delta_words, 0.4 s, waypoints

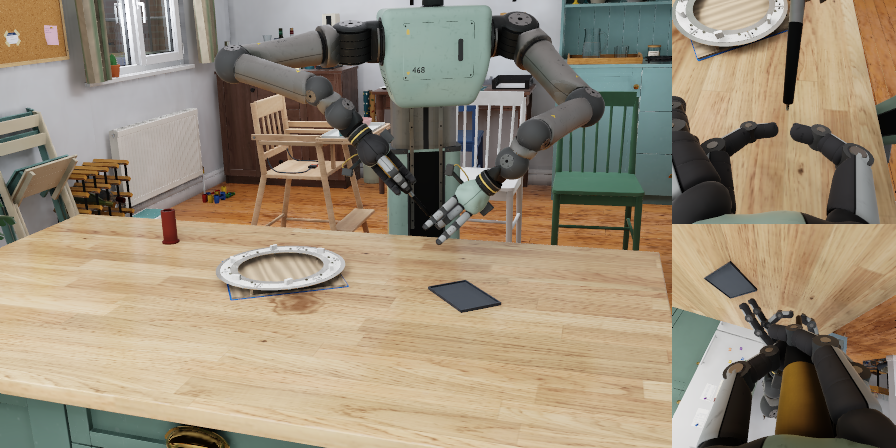R 148 428 1755, 63 71 -31, 12 30 94, 21, tips 0 -2 143, 23 -7 141, 0 36 147, -23 -5 143. L 227 529 1742, -71 68 21, 31 3 95, 12, tips 0 16 129, 23 -102 129, 0 -14 130, -23 -102 129. Base. Camera 622, -1 28 96, 100 4 0

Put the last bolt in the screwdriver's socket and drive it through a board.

R left 16 up 4 near 5 ccw 1 tipleft 2 close 15t500519488i500498499m500473492r500501501 L right 0 open 1t500500500i500500500m500500500r500500500 B500500500
